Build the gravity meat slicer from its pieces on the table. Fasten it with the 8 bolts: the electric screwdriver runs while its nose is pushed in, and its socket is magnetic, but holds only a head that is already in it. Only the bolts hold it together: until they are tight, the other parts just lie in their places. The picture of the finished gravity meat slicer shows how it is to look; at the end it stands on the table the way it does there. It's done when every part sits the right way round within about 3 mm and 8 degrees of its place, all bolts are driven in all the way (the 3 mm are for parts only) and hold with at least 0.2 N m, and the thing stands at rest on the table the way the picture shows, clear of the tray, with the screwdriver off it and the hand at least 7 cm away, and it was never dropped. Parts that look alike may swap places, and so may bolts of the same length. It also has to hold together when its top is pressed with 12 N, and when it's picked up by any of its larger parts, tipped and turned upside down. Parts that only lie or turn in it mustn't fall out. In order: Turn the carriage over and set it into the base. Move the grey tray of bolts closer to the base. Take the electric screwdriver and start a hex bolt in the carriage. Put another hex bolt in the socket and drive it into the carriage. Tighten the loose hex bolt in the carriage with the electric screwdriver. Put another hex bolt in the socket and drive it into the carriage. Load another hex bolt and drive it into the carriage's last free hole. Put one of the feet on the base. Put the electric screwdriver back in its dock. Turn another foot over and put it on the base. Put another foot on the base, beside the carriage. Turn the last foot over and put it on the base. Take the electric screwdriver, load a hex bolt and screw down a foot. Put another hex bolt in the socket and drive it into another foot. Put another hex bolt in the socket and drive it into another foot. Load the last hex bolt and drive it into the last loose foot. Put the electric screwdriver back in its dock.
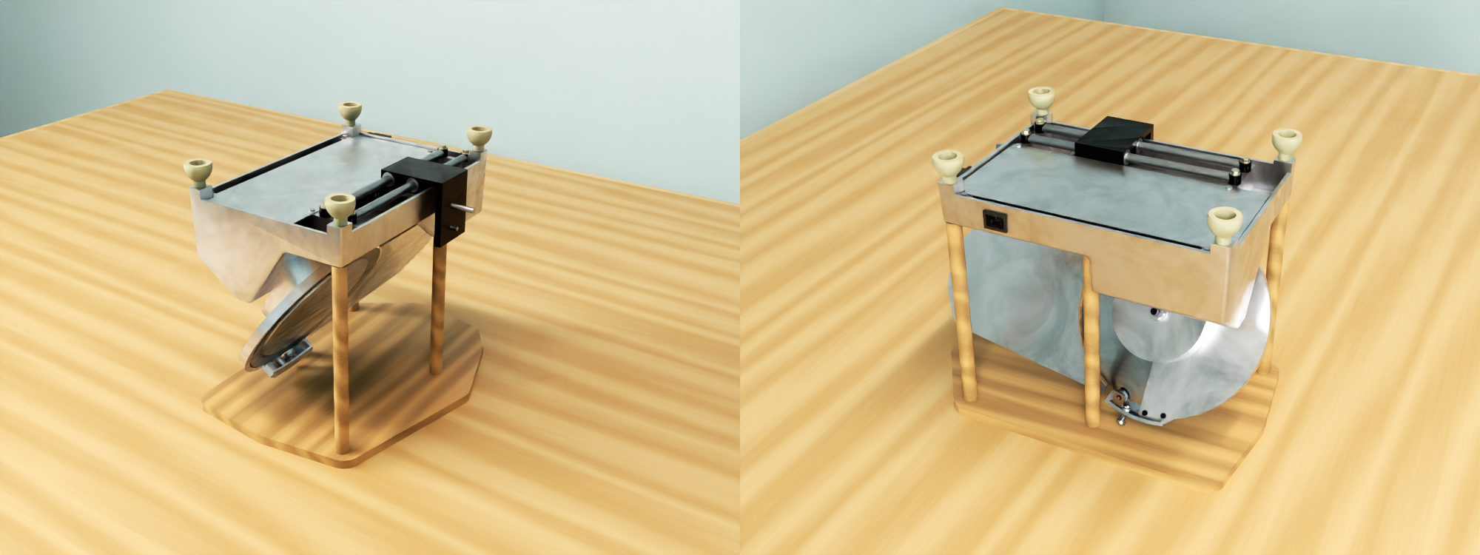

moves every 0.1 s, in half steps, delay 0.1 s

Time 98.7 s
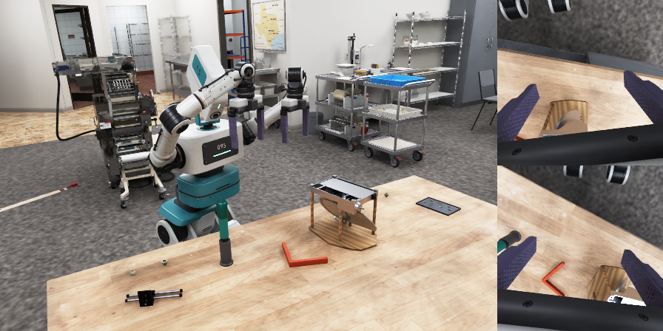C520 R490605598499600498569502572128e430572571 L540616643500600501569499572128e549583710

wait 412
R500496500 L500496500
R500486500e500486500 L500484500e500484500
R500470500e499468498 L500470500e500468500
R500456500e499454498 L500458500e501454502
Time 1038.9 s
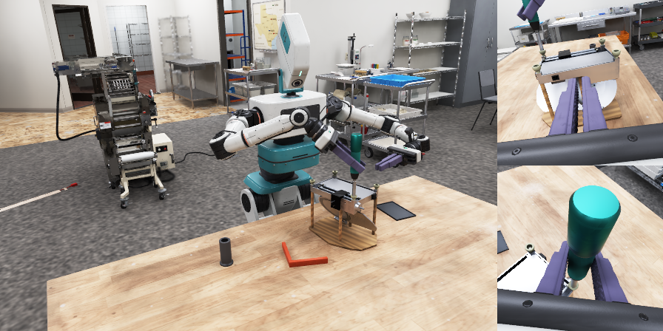C520 R586615549574564477471500404031e469602581 L617639607416516447447500585007e663625717

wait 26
R503516498
R503512498
R503506498
R505502497
R506500499
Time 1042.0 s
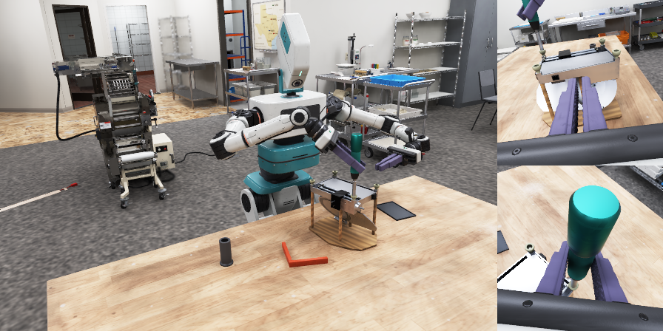C520 R586615548573564478471500404031e469601581 L617639607416516447447500585007e663625717

hold
hold
hold
hold
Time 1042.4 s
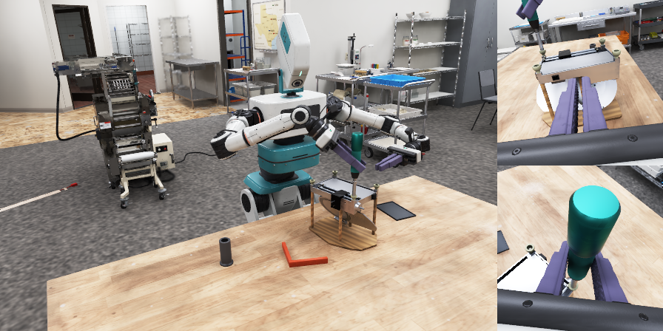C520 R586615548573565478471500404031e470601581 L617639607416516447447500585007e663625717

hold
hold
R503508498
R503510498
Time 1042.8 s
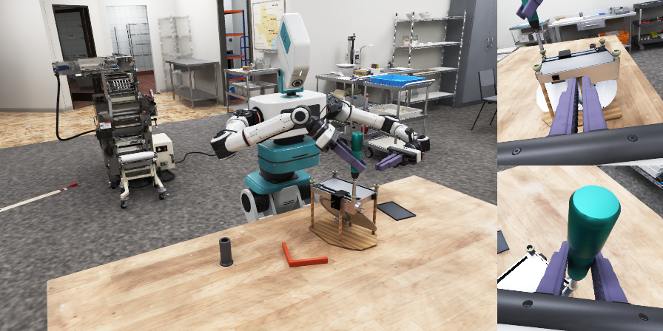C520 R586615548573565478471500404031e470601581 L617639607416516447447500585007e663625717

R503510498
R503510498
R503512498
hold
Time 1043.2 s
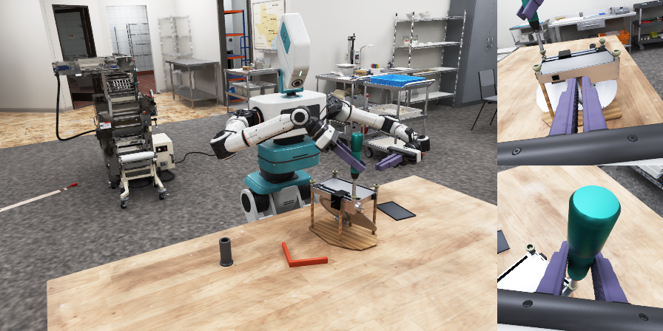C520 R586615548573564478471500404031e470601581 L617639607416516447447500585007e663625717

R503512498
R503514498
hold
hold
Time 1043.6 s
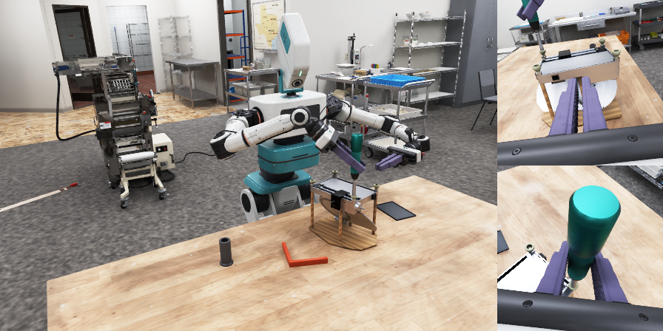C520 R586615548573564478471500404031e469601581 L617639607416516447447500585007e663625717

R506514499
hold
R503516498
hold
hold
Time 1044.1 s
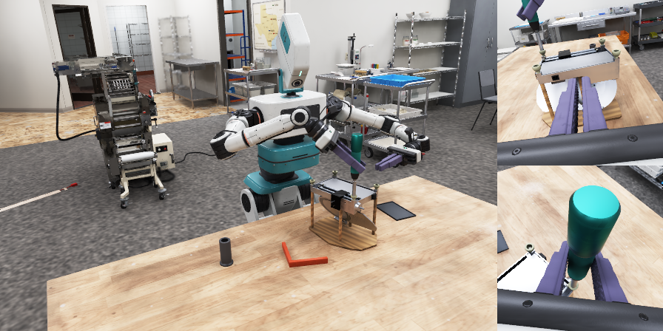C520 R586615548573564478471500404031e470601581 L617639607416516447447500585007e663625717

hold
hold
hold
hold
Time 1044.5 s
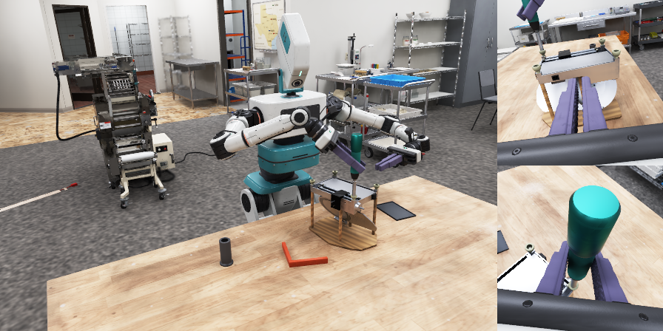C520 R586615548573564478471500404031e469601581 L617639607416516447447500585007e663625717

hold
Re510532501
hold
R506514499
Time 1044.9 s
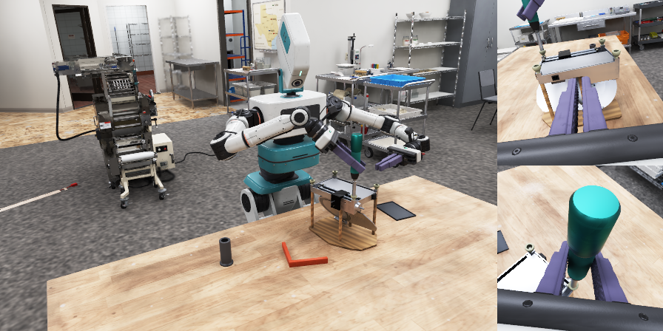C520 R586615548573564478471500404031e470603581 L617639607416516447447500585007e663625717

R504510500
R504504500
R503496498
R504486500
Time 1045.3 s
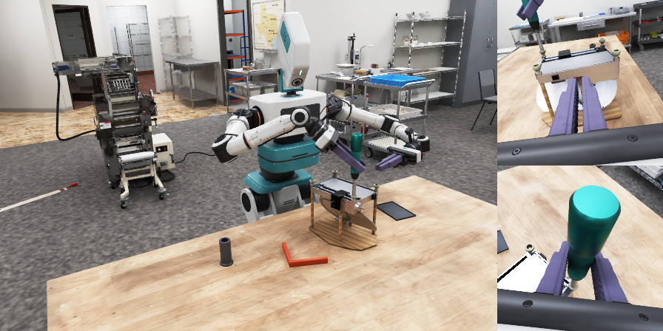C520 R586615548573564478471500404031e471604581 L617639607416516447447500585007e663624717

R504476500
R503460501
R501444502
R501462502
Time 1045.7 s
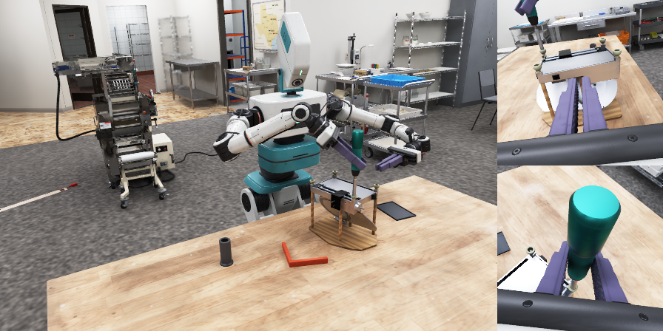C520 R587611548573565478471500404031e473602581 L617639607416516447447500585007e663624717

R500476500
R499486498
hold
hold
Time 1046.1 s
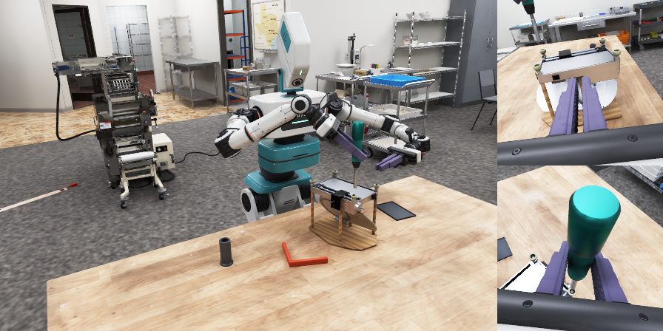C520 R587605548574564478471500404031e474599581 L617639607416516447447500585007e663624717

hold
hold
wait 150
R496498500500502500500
R484496496500506500500
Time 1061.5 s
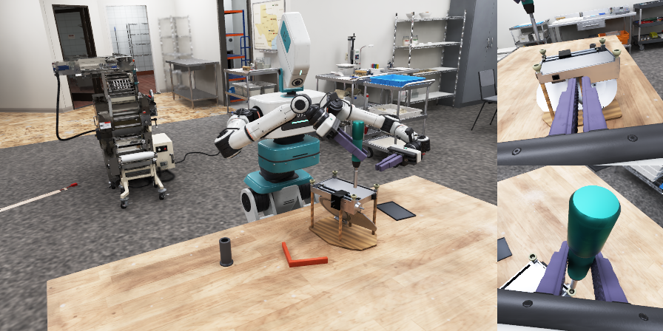C520 R587605548574564478471500404031e474599581 L617639607416516447447500585007e663624717

R464494491500516500500
R439492488500528500500
R419492486500536500500
R406490480500542500500
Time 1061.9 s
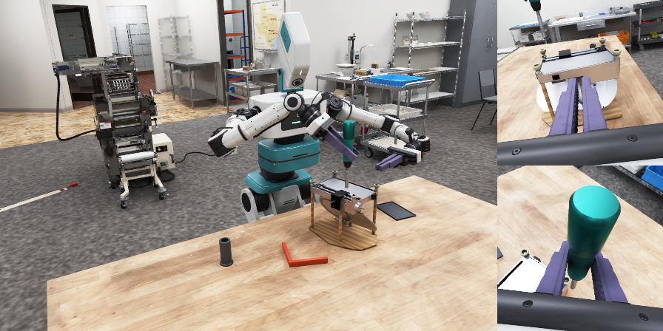C520 R577604546569564466456500410031e468599582 L617639607416516447447500585007e663624717

R398494478501546502500
R395500477501546502500
R393508478501546502500
R393518478501548502500
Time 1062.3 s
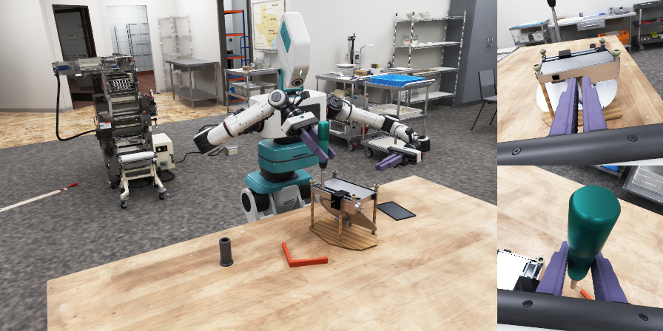C520 R555603541554564445428500430031e454597586 L617639607416516447447500585007e663624717

R393524481500548500500
R393526481500548500500
R391524482501548502500
R392522484503548501500e467496522
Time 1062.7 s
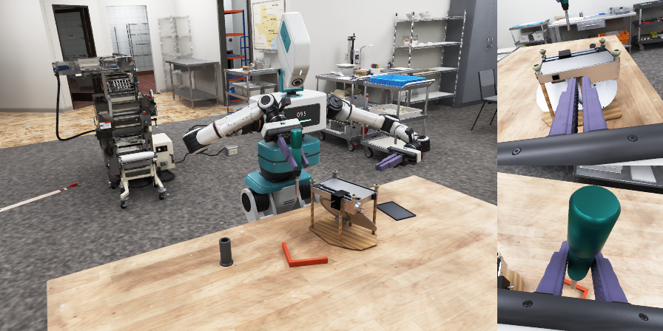C520 R532608536532563429408501460031e443598591 L617639607416516447447500585007e663624717

R391524487501548502500
R389524488501548502500
R389526488501548502500
R392530488501548502500
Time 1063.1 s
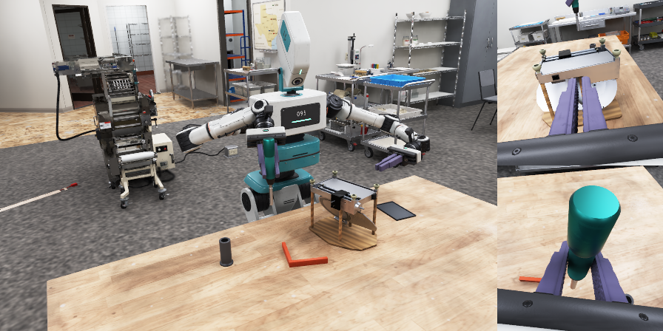C520 R511613533508563423400501491031e436598596 L617639607416516447447500585007e663624717

R395536489500548500500
R398542490500548500500
R402544492501548502500
R406544492501546502500
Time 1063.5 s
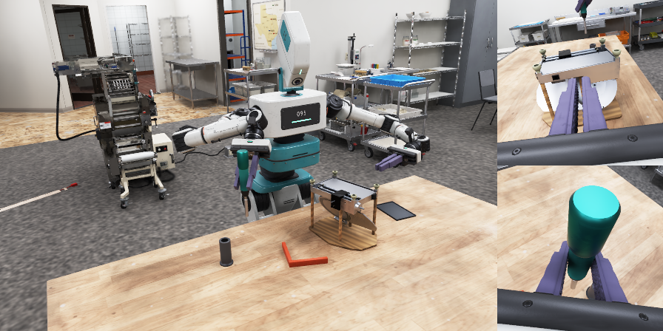C520 R485622530477564426405502531031e431600601 L617639607416516447447500585007e663624717

R415544495500540500500
R431542498500532500500
R453536500499522503500
R478524502499512503500
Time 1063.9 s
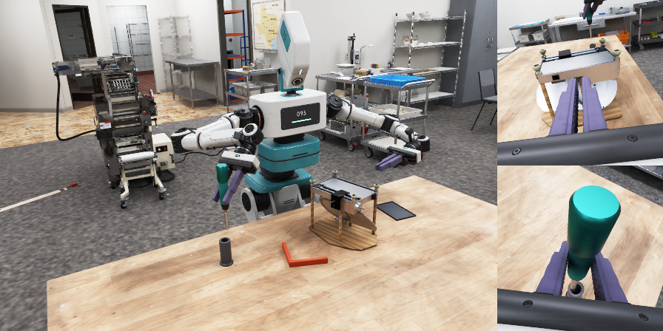C520 R467632528457564436417501556031e429602603 L617639607416516447447500585007e663624717

R492512502500504500500
hold
R501500502
hold
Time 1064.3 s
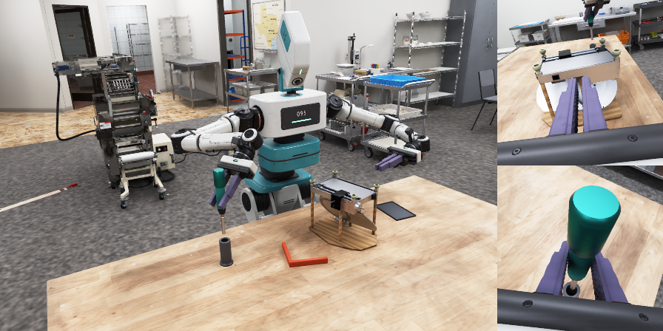C520 R465635528455563437419501559031e428602603 L617639607416516447447500585007e663624717

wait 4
R500498500500502500500
hold
hold
hold
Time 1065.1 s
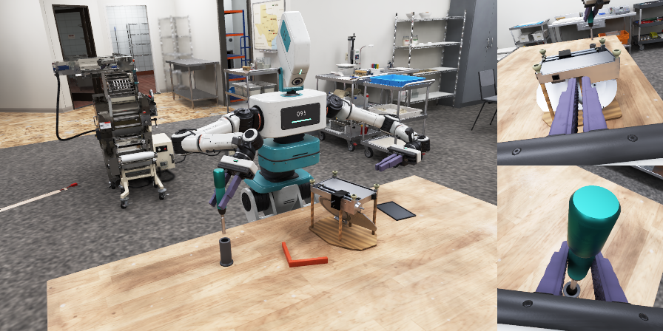C520 R465635528454563438420501560031e429603603 L617639607416516447447500585007e663624717

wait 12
R501504502
R501512502
R500528500
R502542499
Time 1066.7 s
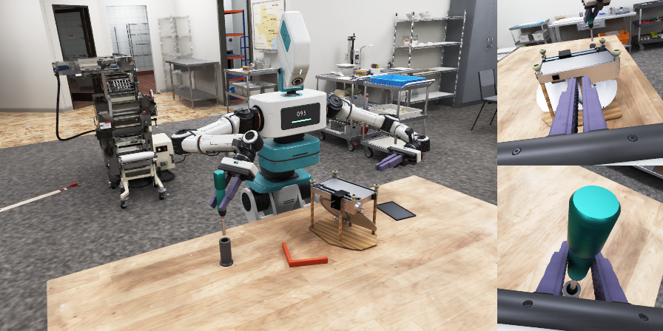C520 R466638528454563438420501560031e429603603 L617639607416516447447500585007e663624717

R502554499
R502562499
R501564502
R501560502
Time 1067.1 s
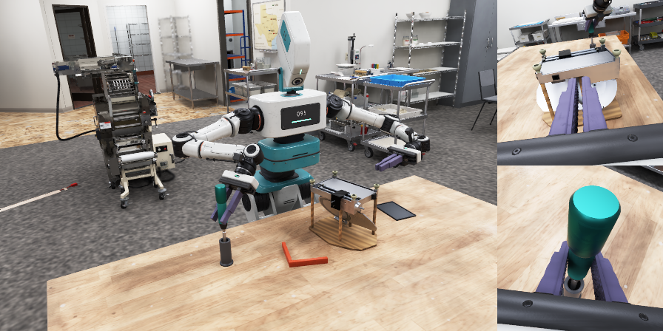C520 R466651528454563438420501560031e429605603 L617639607416516447447500585007e663624717

R501548502
R500536500
R500524500
R499516503
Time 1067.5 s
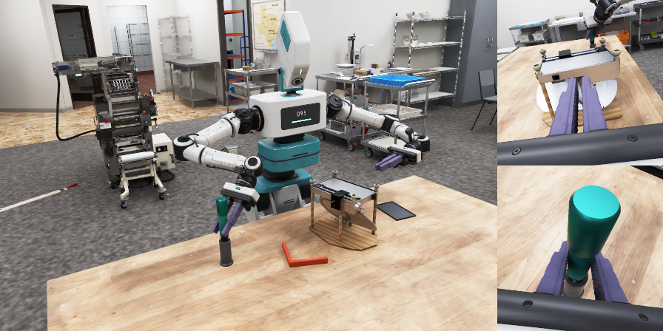C520 R466661528454563437420501560031e429608603 L617639607416516447447500585007e663624717

R501510502
R501508502500500500519
hold
hold
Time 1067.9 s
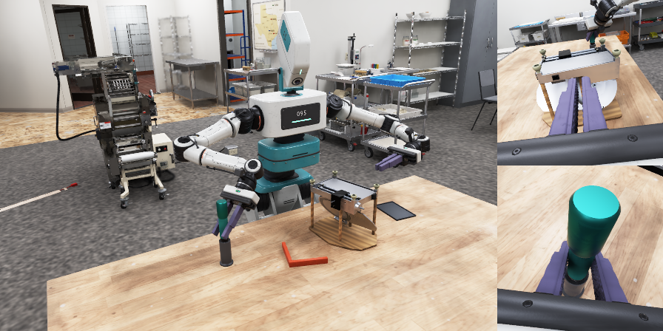C520 R466663528454563437420501560031e430609603 L617639607416516447447500585007e663624717

hold
hold
hold
hold
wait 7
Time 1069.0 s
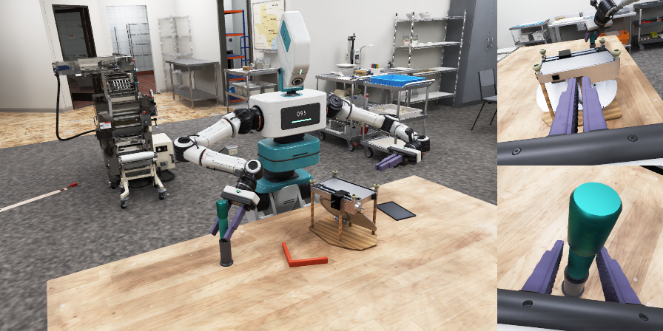C520 R466663528454563437420501560050e430609603 L617639607416516447447500585007e663624717

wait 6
R503498501
R506494506
R510486513
R517474525
R525464534
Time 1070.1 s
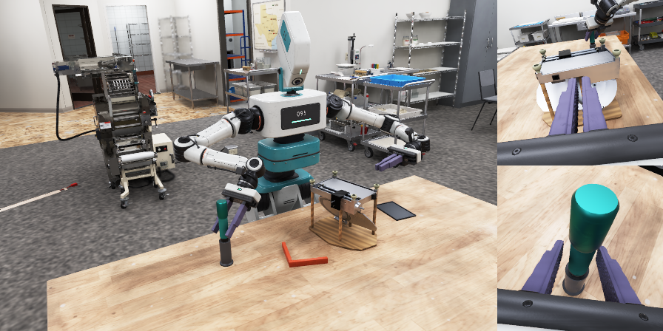C520 R467662529454563437420501559050e430609603 L617639607416516447447500585007e663624717

R527462537
R525464534
R519476524
R510486513
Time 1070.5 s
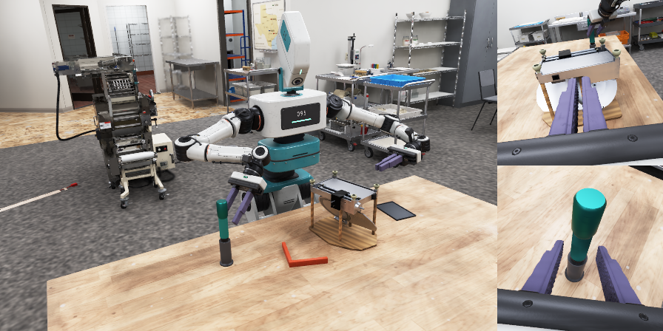C520 R473654537455563437420501559050e431609602 L617639607416516447447500585007e663624717

R503494505500500500500
hold
hold
hold
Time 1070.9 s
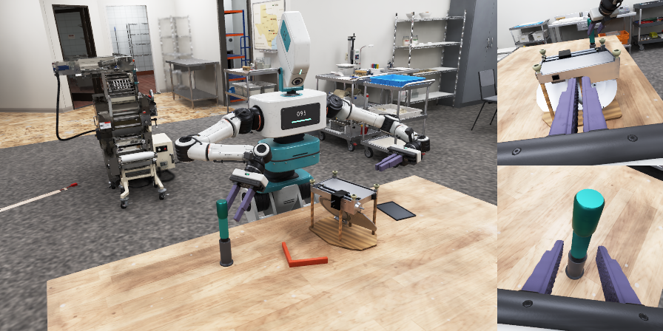C520 R474652539455563437420501559050e432609601 L617639607416516447447500585007e663624717

hold
hold
hold
hold
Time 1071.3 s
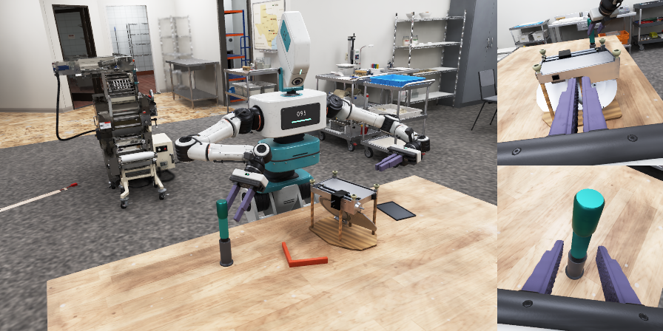C520 R474652539455563437420501559050e432609601 L617639607416516447447500585007e663624717

hold
hold
hold
hold
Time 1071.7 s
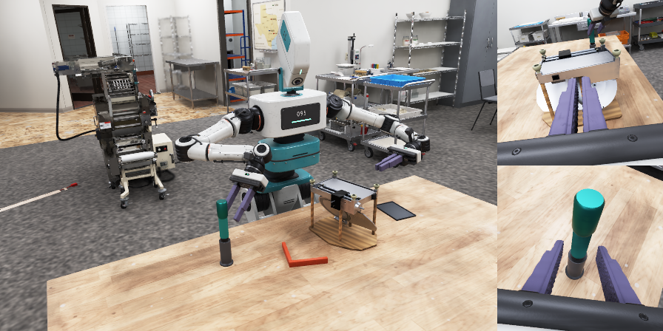C520 R474652539455563437420501559050e432609601 L617639607416516447447500585007e663624717

done
